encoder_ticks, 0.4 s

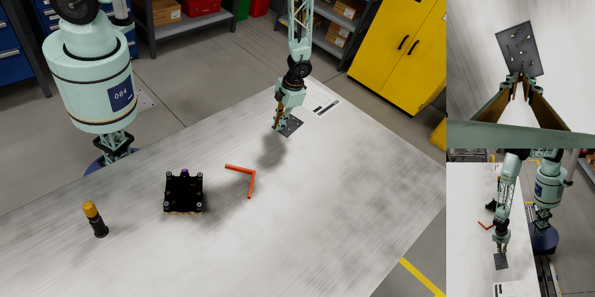R joints -32 65 99 0 16 -18, 691 414 30, 0 0 -100, 77 -64 0, 15. Torso joints 303. Base. Camera 876 -629 1011, -26 59 -76, 86 50 9
1684,2784,3177,2053,2230,1839,15,303,0,0,2048

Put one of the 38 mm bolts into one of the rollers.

1683,2786,3177,2052,2228,1840,0,303,0,0,2048
